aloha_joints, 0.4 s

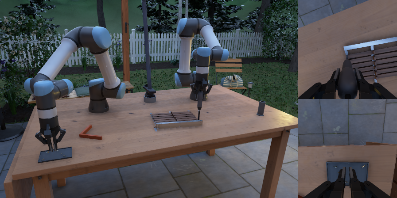R joints -37 30 93 123 90 -36, 656 -692 80, 1 1 -100, -2 -100 -1, 8. L joints 15 4 112 116 90 -4, 492 162 182, 2 0 -100, -34 -94 0, 34. Camera 1639 -570 612, -90 31 -32, 32 95 1
[0.266, 0.062, 1.949, 2.030, 1.565, -0.076, 0.40, -0.639, 0.519, 1.624, 2.143, 1.569, -0.622, 0.09]

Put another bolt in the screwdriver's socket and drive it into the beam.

[0.265, 0.062, 1.961, 2.047, 1.564, -0.077, 0.29, -0.638, 0.519, 1.624, 2.143, 1.569, -0.622, 0.10]
